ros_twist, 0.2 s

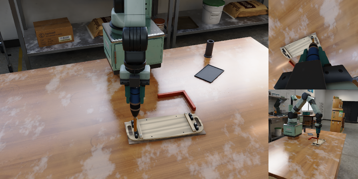R 471 -136 956, 2 0 -100, -34 -94 -1, 36. Camera 1178 -361 1541, -77 24 -59, 30 95 0

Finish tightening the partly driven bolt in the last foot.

twist: {linear: {x: -0.025, y: 0.013, z: -0.014}, angular: {x: 0.00, y: 0.00, z: 0.00}}
gripper: {position: 0.027}
